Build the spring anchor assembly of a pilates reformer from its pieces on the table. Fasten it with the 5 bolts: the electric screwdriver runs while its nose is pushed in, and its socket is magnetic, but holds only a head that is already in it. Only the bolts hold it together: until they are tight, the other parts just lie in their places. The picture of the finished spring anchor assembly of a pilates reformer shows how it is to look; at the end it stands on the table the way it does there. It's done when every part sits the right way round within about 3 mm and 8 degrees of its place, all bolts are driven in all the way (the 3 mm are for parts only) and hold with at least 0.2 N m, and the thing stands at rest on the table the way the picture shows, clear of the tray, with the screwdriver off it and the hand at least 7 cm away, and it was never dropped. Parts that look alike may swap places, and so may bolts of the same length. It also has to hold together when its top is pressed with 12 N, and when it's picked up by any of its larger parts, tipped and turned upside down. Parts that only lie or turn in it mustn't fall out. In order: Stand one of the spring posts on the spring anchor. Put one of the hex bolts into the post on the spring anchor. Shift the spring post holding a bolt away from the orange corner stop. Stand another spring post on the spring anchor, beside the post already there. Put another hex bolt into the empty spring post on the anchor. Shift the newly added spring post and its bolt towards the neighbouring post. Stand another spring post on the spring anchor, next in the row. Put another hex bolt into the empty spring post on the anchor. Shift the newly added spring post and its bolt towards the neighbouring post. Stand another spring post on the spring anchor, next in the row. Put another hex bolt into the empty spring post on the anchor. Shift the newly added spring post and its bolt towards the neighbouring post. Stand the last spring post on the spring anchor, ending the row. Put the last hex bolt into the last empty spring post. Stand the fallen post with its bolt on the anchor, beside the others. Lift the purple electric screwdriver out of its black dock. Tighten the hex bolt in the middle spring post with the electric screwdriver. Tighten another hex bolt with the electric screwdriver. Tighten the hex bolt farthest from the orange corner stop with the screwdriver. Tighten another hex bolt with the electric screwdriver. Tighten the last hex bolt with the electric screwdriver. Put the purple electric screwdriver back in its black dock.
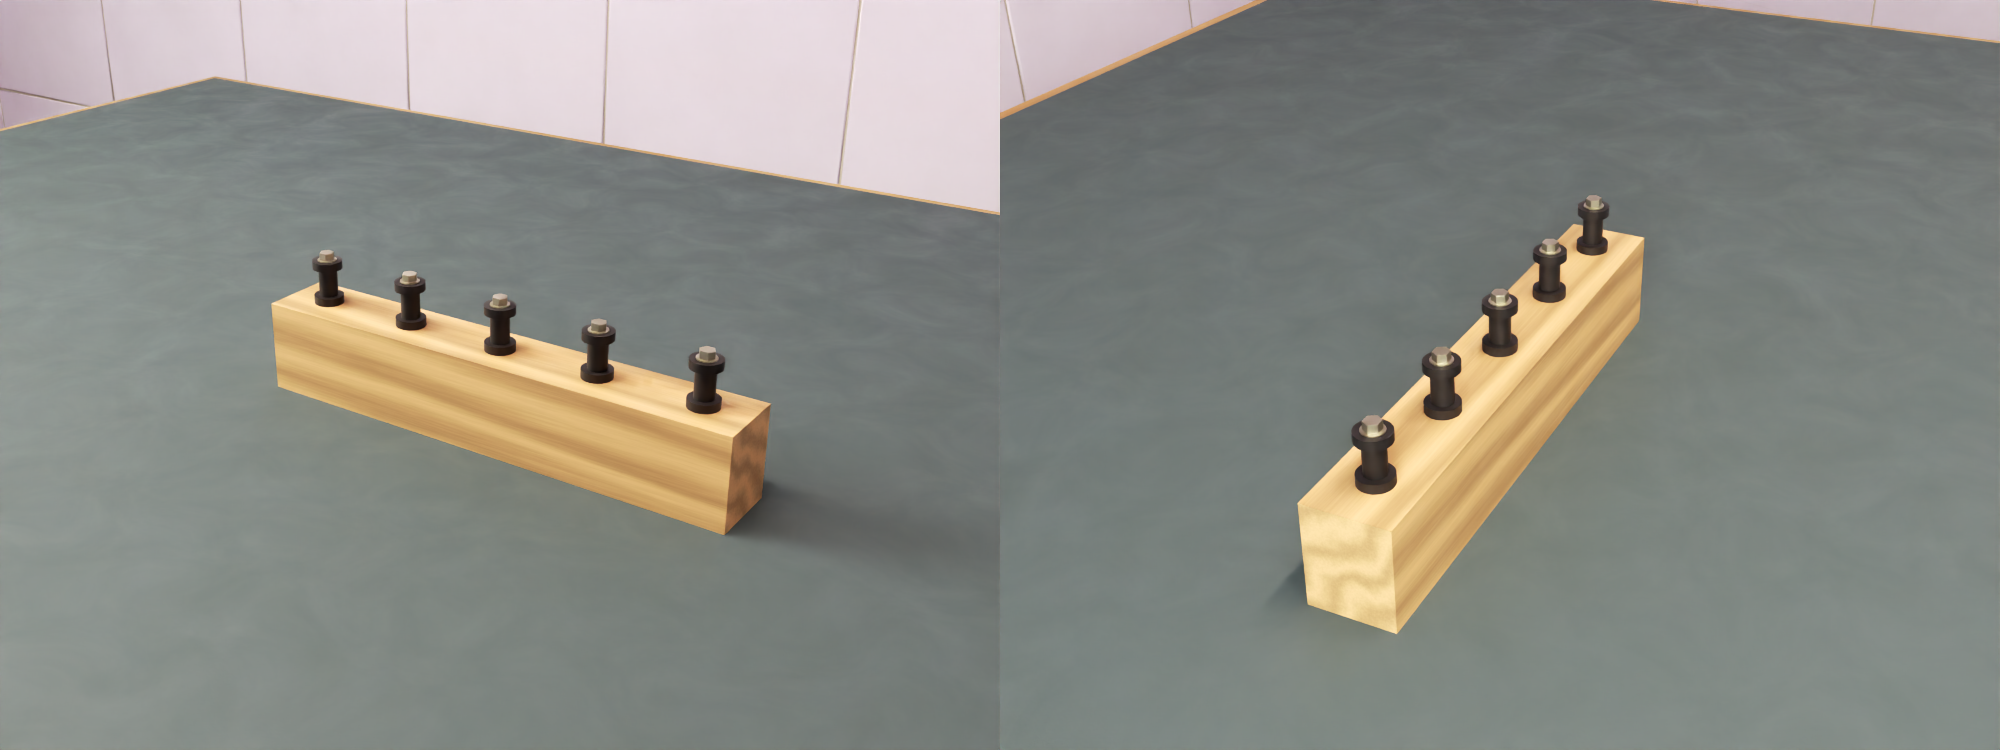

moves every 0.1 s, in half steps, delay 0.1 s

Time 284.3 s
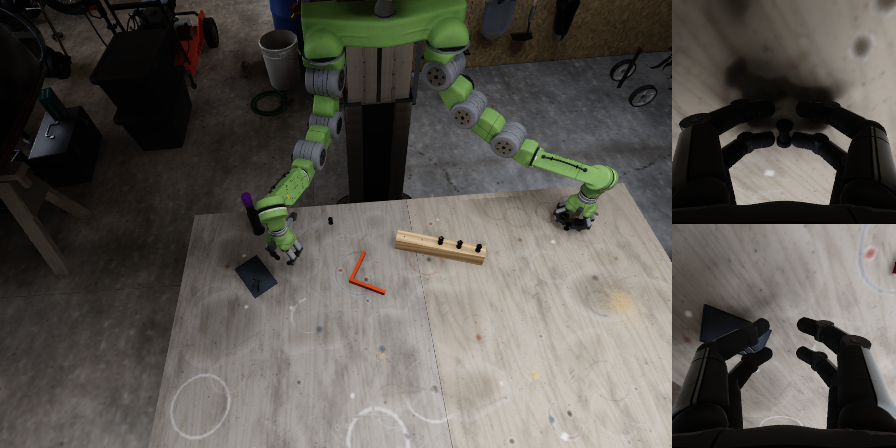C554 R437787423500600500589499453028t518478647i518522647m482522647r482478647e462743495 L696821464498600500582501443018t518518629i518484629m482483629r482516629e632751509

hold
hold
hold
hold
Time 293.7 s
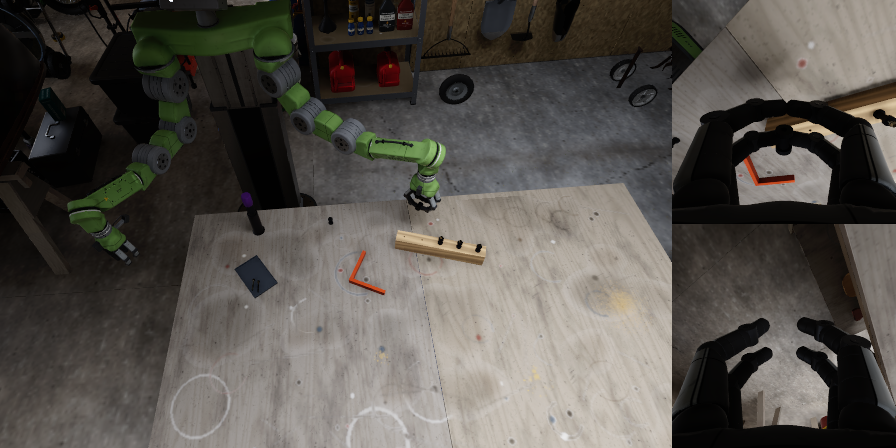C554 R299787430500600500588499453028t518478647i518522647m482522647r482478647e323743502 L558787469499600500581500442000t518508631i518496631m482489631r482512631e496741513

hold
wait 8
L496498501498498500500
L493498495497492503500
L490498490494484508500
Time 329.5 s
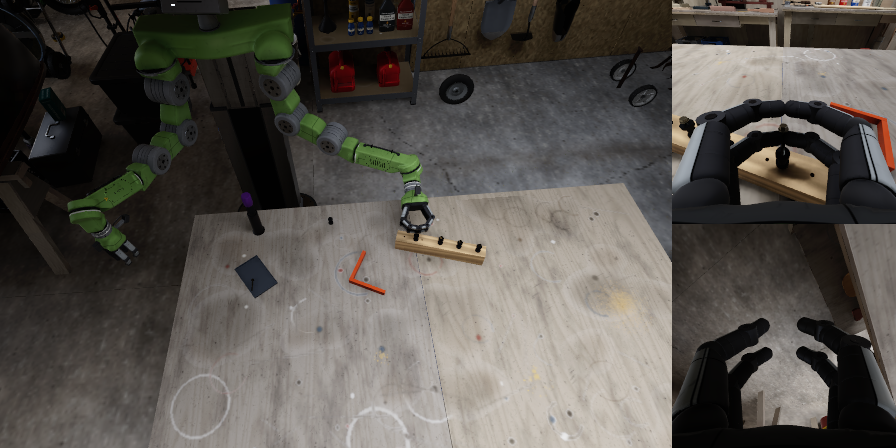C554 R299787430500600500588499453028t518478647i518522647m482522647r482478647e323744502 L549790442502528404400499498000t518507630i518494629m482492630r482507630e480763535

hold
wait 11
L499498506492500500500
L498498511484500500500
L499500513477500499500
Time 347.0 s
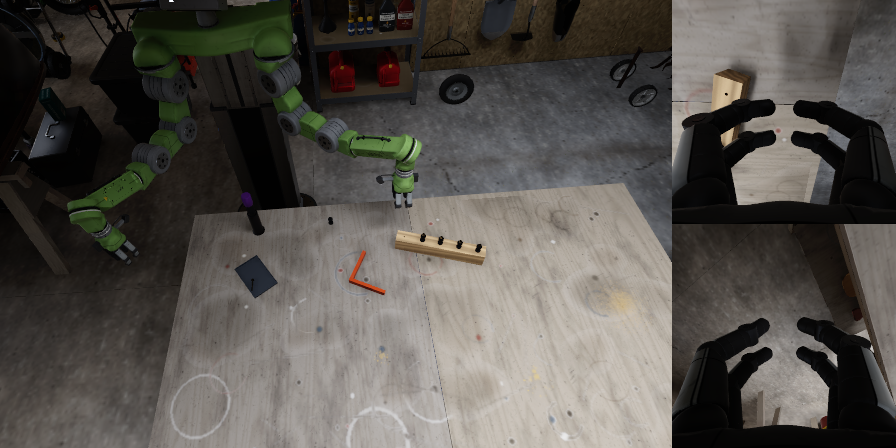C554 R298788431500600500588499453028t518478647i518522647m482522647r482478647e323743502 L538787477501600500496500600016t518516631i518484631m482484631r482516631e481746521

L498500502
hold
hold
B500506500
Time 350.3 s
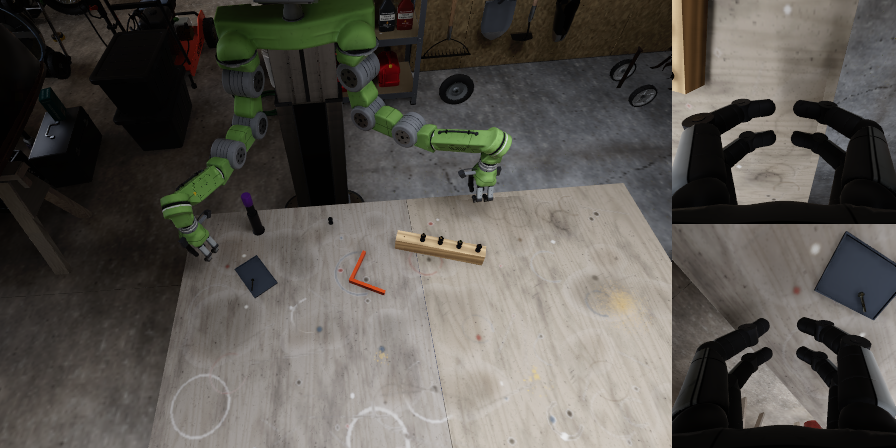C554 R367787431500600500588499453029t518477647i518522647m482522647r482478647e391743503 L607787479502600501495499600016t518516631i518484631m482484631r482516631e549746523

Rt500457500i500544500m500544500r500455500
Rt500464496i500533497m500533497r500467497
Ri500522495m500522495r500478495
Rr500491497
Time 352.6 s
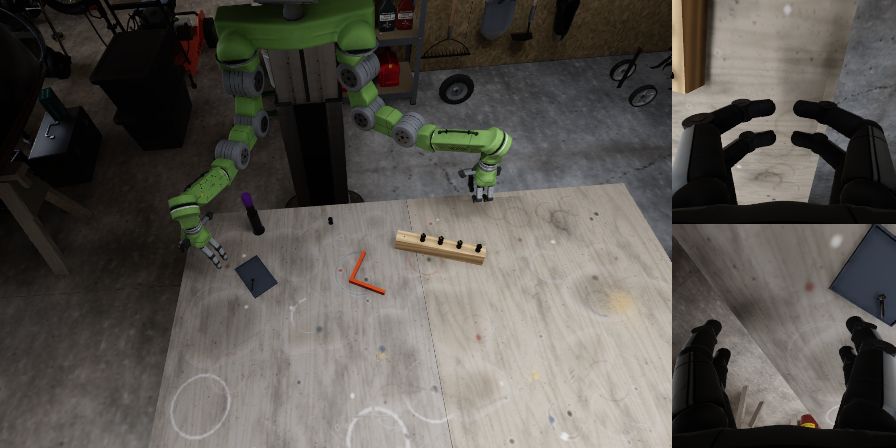C554 R364791431488599498591510460126t518426647i518574646m482574646r482427647e393746505 L607787479502600501495499600016t518516631i518484631m482484631r482516631e549746523

R482520502496482530500
R482518502495478534500e523526528
R483512498492474539500
R487506495491472541500
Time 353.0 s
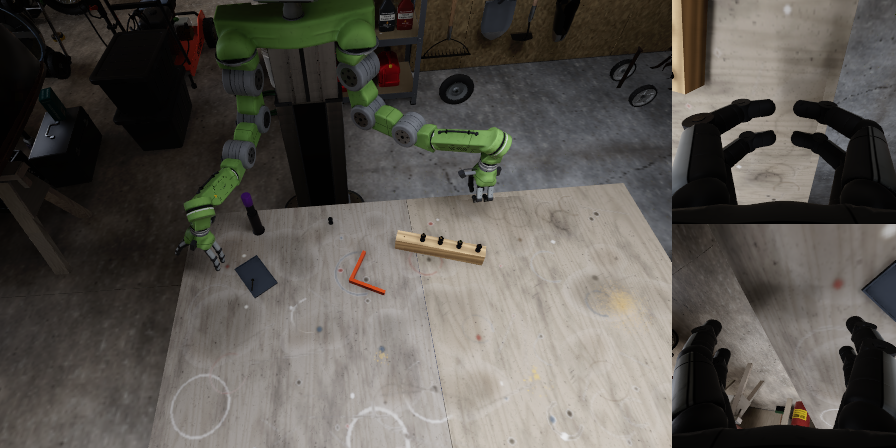C554 R361794431467594492592530473126t518426647i518574646m482574646r482426647e398751509 L607787479502600501495499600016t518516631i518484631m482484631r482516631e549746523

R490500492489470543500e526528543
R495492487488466546500
R504482483486462548500e525524554
R514472480484458549500
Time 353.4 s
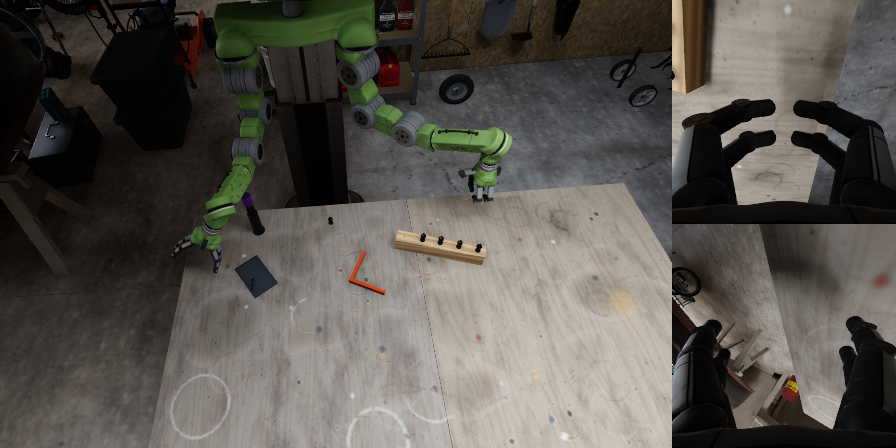C554 R359793428444579476583556489126t518426647i518574646m482574646r482426647e403756518 L607787479502600501495499600016t518516631i518484631m482484631r482516631e549745523

R528458477483454551500e521520565
R544452476481450552500 Le502508498
R562442476479446552500e514514573
R579438476479442552500
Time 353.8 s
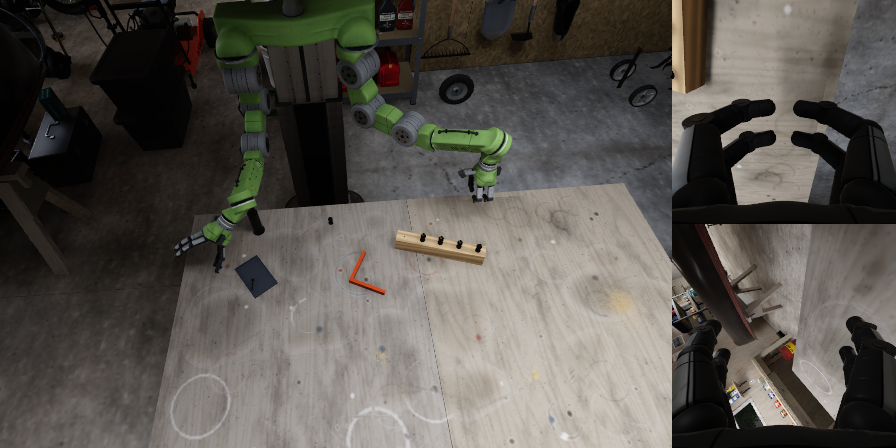C554 R366784422433552447559581505126t518426647i518574646m482574646r482426647e407761531 L607787479502600501495499600016t518516631i518484631m482484631r482516631e549745523

R595436468481436553500e504498563
R604458460488434556500 Le502508498
R614470451493432559500e501506524
R627486455493432559500
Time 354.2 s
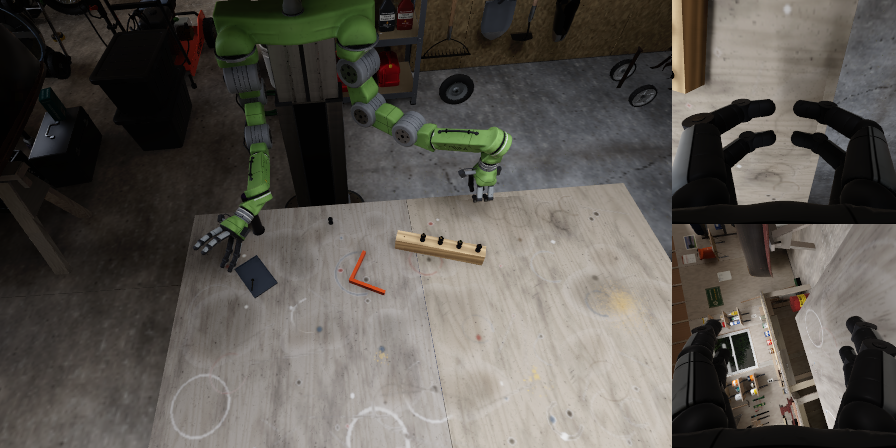C554 R388772414450522416519597514126t518426647i518574646m482574646r482426647e409763543 L607787479502600501495499600016t518516631i518484631m482484631r482516631e549745523

R644492465493428559500
R659510484493426559500
R669518505491424559500
R677532528489422558500
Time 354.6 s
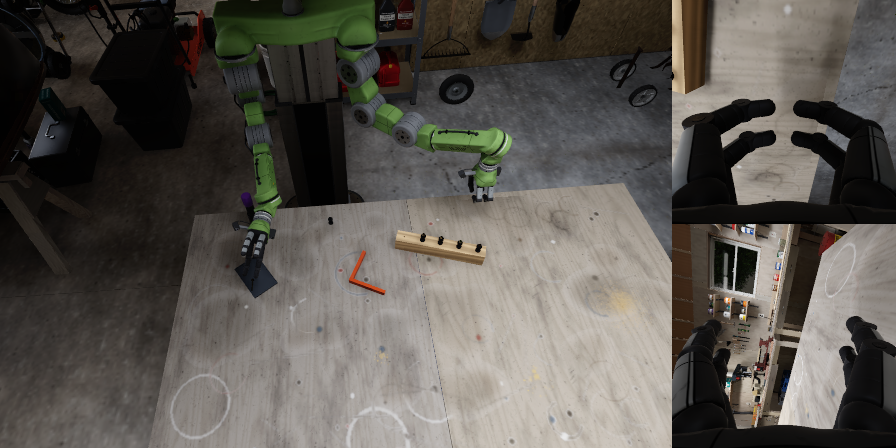C554 R420772408491505401471595508126t518426647i518574646m482574646r482426647e409765546 L607787479502600501495499600016t518516631i518484631m482484631r482516631e549746523

R677544548488420556500
R678550562485418553500
R681544567481416552500
R680542570479414550500e512514464
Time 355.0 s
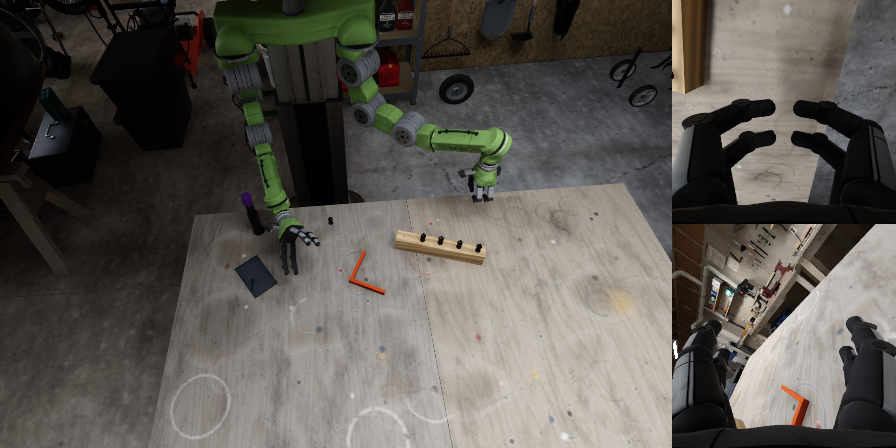C554 R458781419543503410441576474126t518426647i518574646m482574646r482426647e409766548 L607787479502600501495499600016t518516631i518484631m482484631r482516631e549746523

R670548578479414552500
R651560589481414552500e521514450
R625570597483416551500
R599582601485418553500e525510449
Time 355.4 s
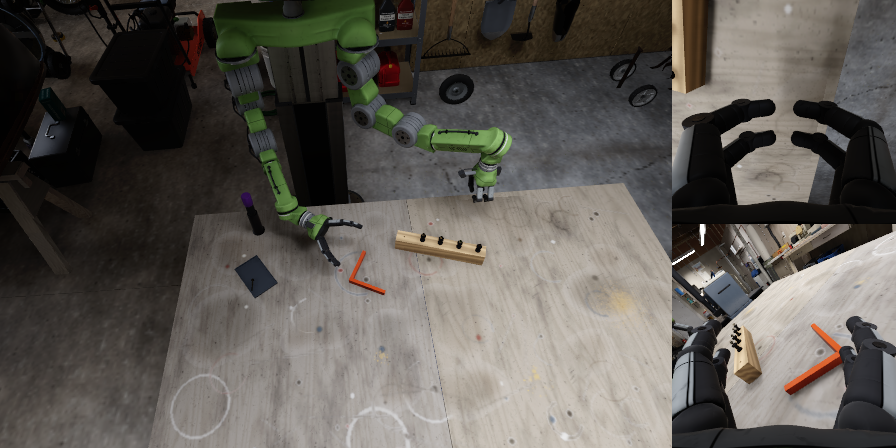C554 R493792437583516447447548430126t518426647i518574646m482574646r482426647e412768541 L607787479502600501495499600016t518516631i518484631m482484631r482516631e549746523

R570582601486422555500 Le500494500
R545574600483424553500e527500457
R522546598475424551500
R503532594468424548500m500494503
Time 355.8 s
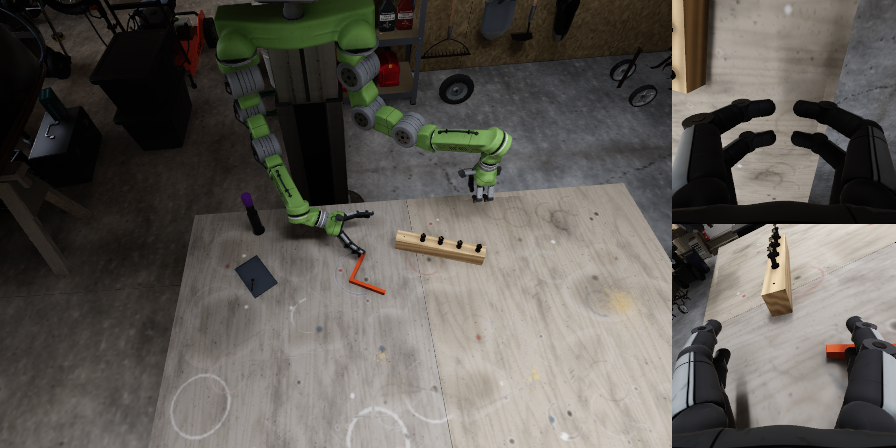C554 R505808458588545490478522405126t518426647i518574646m482583643r482426647e417769533 L606787479502600501495499600016t518516631i518484631m482484631r482516631e549746523

R491512580463424545500m500488505
R475502563463426543500
R458496551462432541500m500498501
R447492537464438539500m500501500
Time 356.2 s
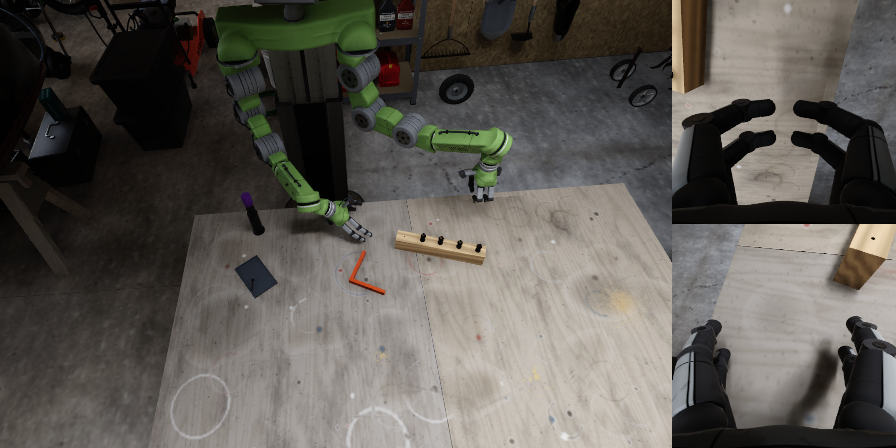C554 R501812474567573514525496403126t518426647i518574646m482572647r482426647e420766531 L607787479501600501495499600016t518516631i518484631m482484631r482516631e549747523

R442490525468444538500
R443486513472450537500e515486493
R445482502473454537500
R448478495475460534500
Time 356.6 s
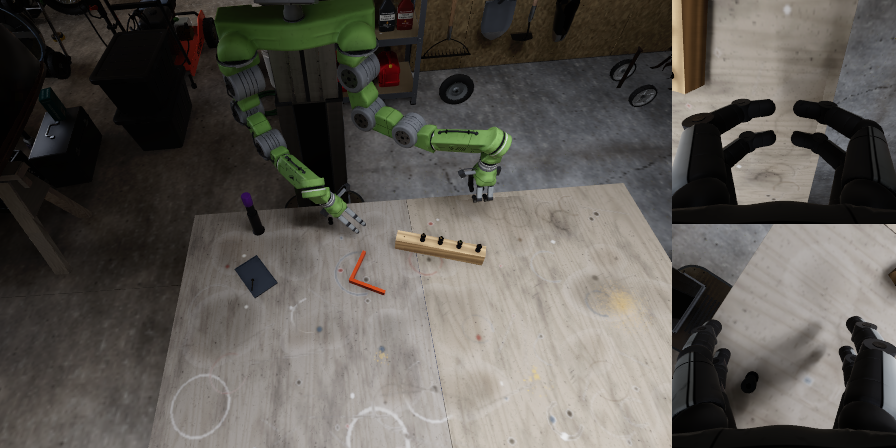C554 R488811478540590516561487422126t518426647i518574646m482573647r482426647e421763532 L606787479502600501495499600016t518516631i518484631m482484631r482516631e549747523

R449474493477464532500
R451474493480470529500
R457472489483474526500
R465474490486478522500
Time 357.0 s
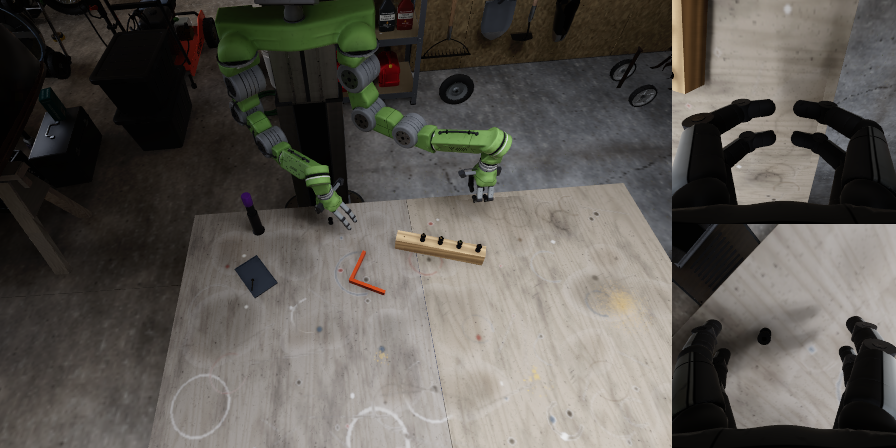C554 R477806476516598508580491441126t518426647i518574646m482574647r482426647e423760532 L607787479502600501495499600016t518516631i518484631m482484631r482516631e549747523

R471478490488482519500e507498496
R476480493489486515500 Le500494500
R480486494492490512500
R487488497495494507500
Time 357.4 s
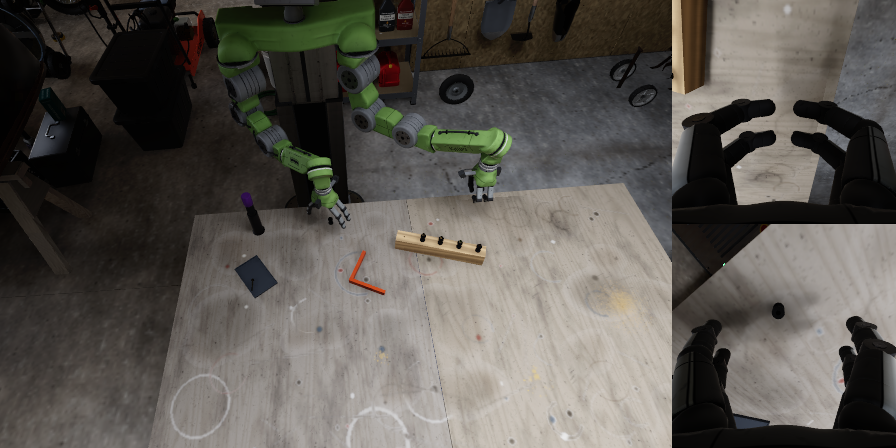C554 R471801474504600500587497451126t518426647i518574646m482574647r482426647e424759532 L607787479501600501495499600016t518516631i518484631m482484631r482516631e549747523

R492496500
hold
hold
hold
hold
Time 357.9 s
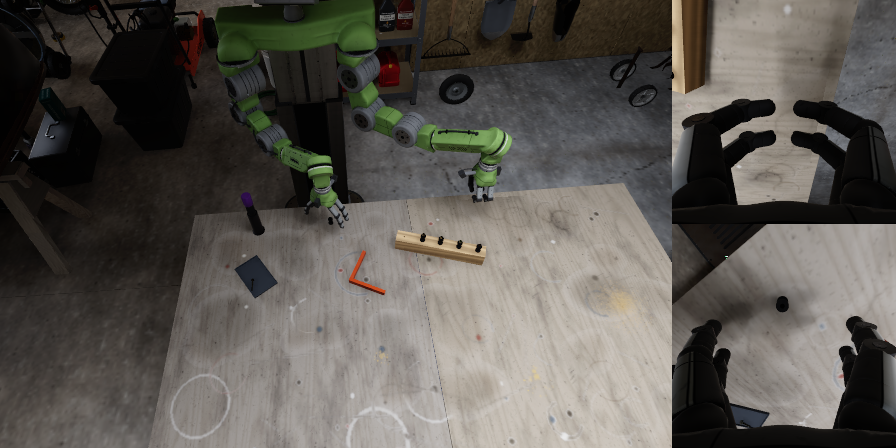C554 R470800473501600499588499453126t518426647i518574646m482574647r482426647e424758532 L607787479502600501495499600016t518516631i518484631m482484631r482516631e549746523

hold
Rt500501500i500499500
R498512502t500506500i500493500m500494500r500506500
R498530502498500502500t500512500i500488500m500489500r500511500
R499542504t500511500i500488500m500489500r500511500
R499544504t500509499i500489499m500490499r500510499
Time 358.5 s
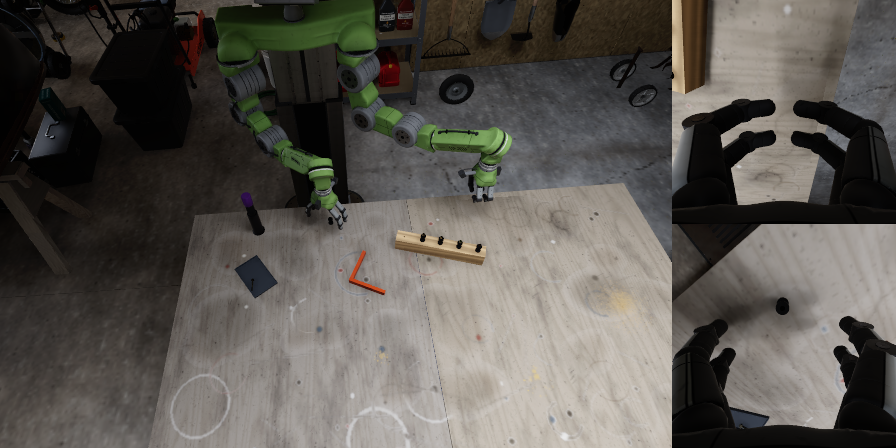C554 R470804473500600499588500453113t518435647i518564647m482565647r482435647e424759533 L607787479502600501495499600016t518516631i518484631m482484631r482516631e549746523

R498532502t500506500i500488500m500490500r500510500
R498514502t500505500i500488500m500489500r500511500
R498502502t500506500i500487499m500488500r500511500
R497500503t500507500i500488495m500489499r500511499
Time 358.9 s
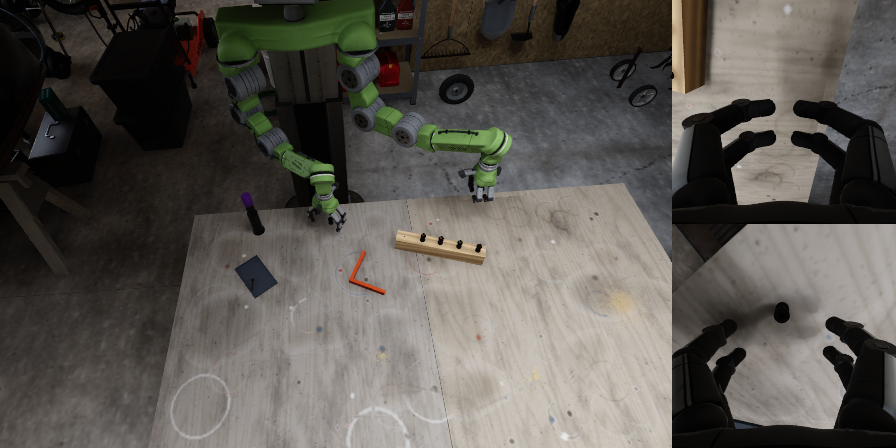C554 R470810474500600499588500453091t518443647i518550647m482552647r482447647e424763533 L607787479502600501495499600016t518516631i518484631m482484631r482516631e549746523

Rt500508500i500488489m500489494r500511494
Rt500508500i500487486m500488488r500512489
Rt500509497i500489489m500488485r500512485
Rt500509493i500489494m500489489r500511489
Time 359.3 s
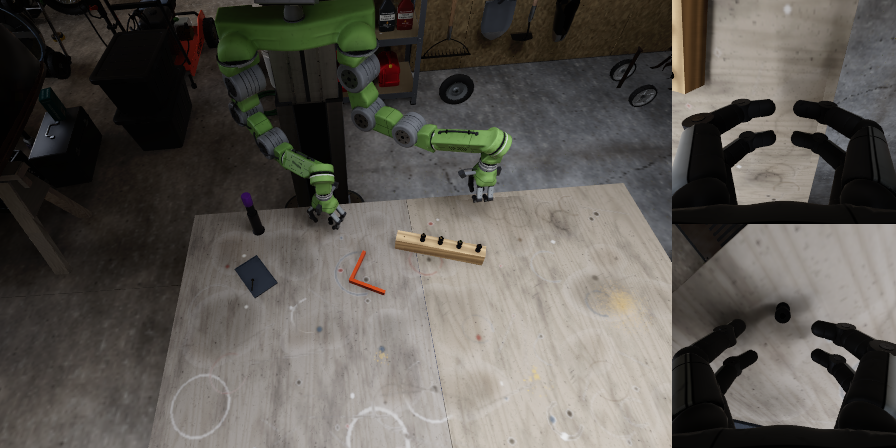C554 R470810474500600499588500453063t518453647i518533634m482536638r482463639e423763533 L607787479502600501495499600016t518516631i518484631m482484631r482516631e549746523

Rt500509490i500491498m500490495r500510494
Rt500511487i500494500m500491499r500509499
Rt500511491i500496500m500495500r500505500
Rt500509494m500496500r500504500
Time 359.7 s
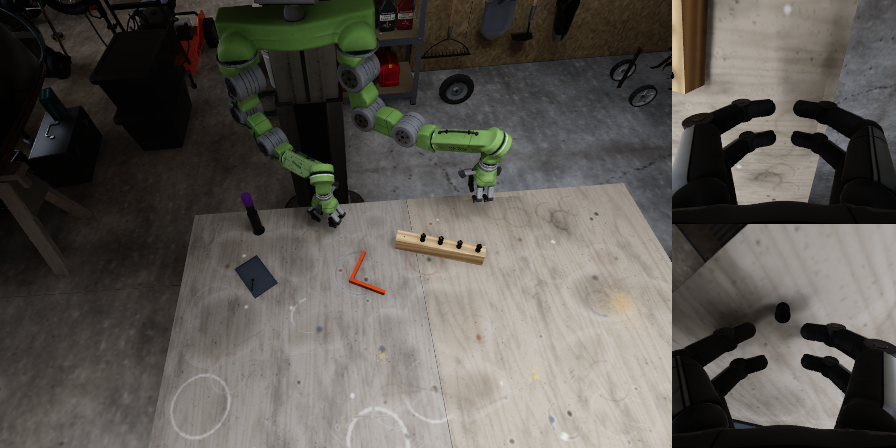C554 R470810474500600499588500453040t518467634i518523631m482524631r482475631e423763533 L607787479502600501495499600016t518516631i518484631m482484631r482516631e549746523

Rt500506498
Rt500505500m500499500
Rt500505500
hold
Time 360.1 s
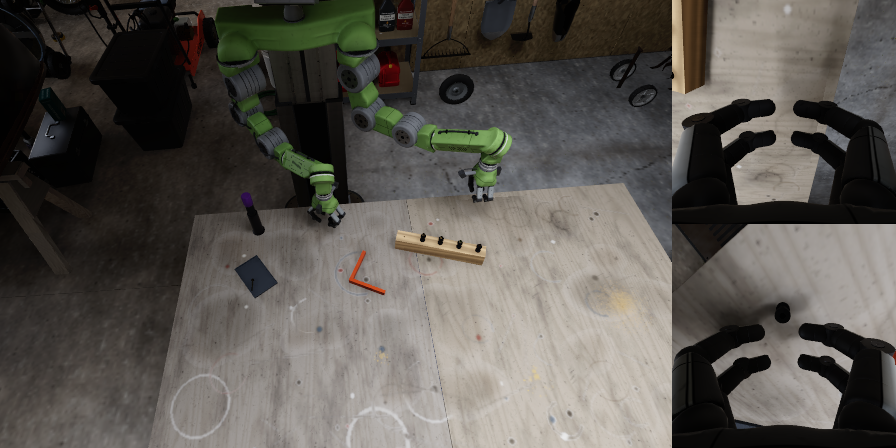C554 R470810474500600499588500453030t518476631i518522631m482522631r482478631e423763533 L607787479502600501495499600016t518516631i518484631m482484631r482516631e549746523

hold
hold
R502502508i500498499m500498499r500502499
R509508521t500502499i500495498m500495498r500505498
R516516535t500504498i500492497m500492497r500508497
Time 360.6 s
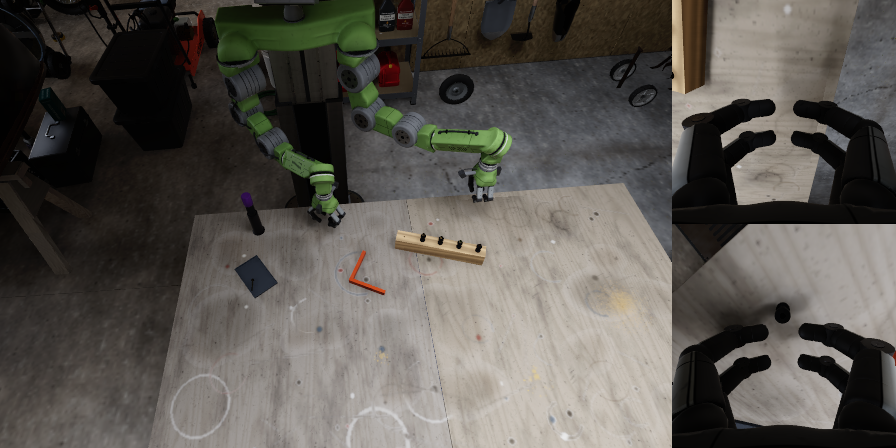C554 R470810474500600499588500453027t518478631i518522631m482522631r482478631e423763534 L607787479502600501495499600016t518516631i518484631m482484631r482516631e549746523

R521522547t500500501i500501501m500501501r500499501
R518530545t500499501
R510536526r500496502
R500534510
